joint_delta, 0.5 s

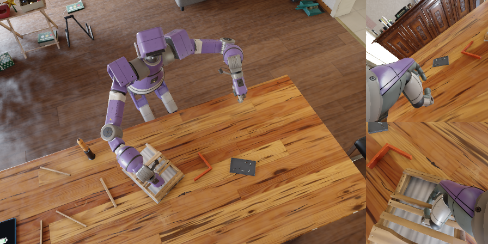R joints 82 46 -56 63 82 -84 11, 514 -300 816, -62 24 -75, 78 13 -61, 4, tips 18 33 106, 18 59 108, 6 45 63, -10 43 56. L joints 61 66 -15 120 69 -83 20, 482 299 1023, 0 0 -100, -97 26 0, 12, tips 17 -28 106, 18 -67 108, 6 -43 74, -10 -40 66. Torso joints 419. Base. Camera 1191 -459 2397, -47 26 -84, 57 82 -7

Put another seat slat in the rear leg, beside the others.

R500500500500500500500504t500498500i500504500m500500506r500498506 L500500500500500500500501t500500500i500500500m500499501r500500500
